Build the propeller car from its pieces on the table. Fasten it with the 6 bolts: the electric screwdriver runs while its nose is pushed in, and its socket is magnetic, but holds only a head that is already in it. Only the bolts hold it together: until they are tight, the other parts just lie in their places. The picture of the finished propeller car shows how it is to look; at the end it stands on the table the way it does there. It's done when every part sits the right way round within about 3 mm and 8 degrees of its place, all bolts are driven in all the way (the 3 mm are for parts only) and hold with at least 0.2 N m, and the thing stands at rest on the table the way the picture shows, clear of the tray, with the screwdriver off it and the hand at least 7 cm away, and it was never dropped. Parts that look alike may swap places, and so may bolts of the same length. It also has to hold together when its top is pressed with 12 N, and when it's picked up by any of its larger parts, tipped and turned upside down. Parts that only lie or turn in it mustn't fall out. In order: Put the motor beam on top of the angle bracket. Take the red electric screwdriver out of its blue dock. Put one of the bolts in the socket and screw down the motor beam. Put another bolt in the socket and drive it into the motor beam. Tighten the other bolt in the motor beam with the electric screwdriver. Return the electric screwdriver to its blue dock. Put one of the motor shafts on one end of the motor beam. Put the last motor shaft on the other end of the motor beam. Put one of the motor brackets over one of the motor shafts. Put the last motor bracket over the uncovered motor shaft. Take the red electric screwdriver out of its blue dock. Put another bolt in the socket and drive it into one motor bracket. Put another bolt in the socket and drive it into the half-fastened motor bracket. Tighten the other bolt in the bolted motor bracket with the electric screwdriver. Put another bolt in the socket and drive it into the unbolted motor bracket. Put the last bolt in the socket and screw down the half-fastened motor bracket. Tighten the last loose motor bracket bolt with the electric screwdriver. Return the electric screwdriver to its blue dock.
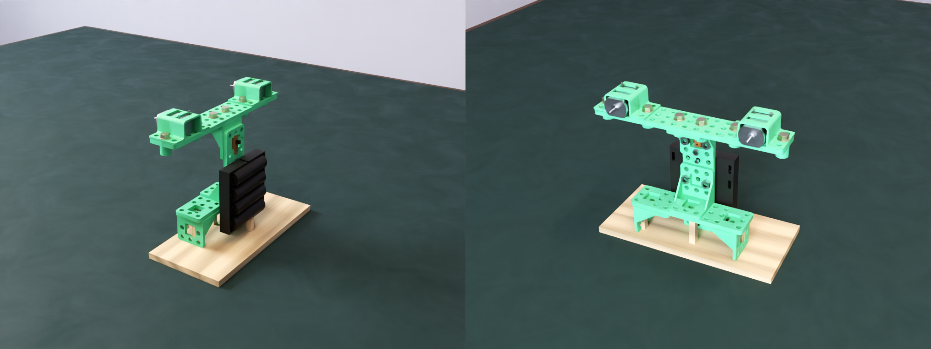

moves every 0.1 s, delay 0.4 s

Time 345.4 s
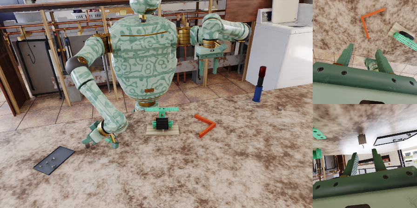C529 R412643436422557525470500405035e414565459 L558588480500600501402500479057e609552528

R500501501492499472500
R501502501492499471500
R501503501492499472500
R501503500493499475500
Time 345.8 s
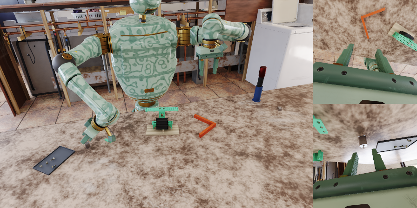C529 R412644436439577520470501405035e397562463 L558588480500600501402500479057e609552528

R501501500494499479500
R500501500495500485500
R499501501497500491500
R499500501499500496500
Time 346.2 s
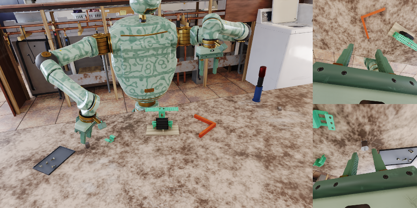C529 R412645436475597508472501404035e374563475 L558588480500600501402500479057e609552528

hold
hold
R500500500
hold
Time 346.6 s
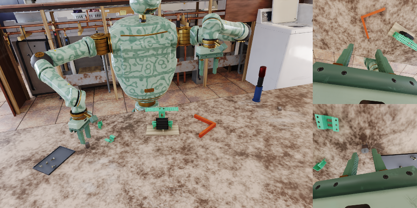C529 R412645436498600500473500404035e364565484 L558588480500600501402500479057e609552528

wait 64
R500499500501500503500
R501500500502500507500
R502500500504501513500
R501499501507501519500
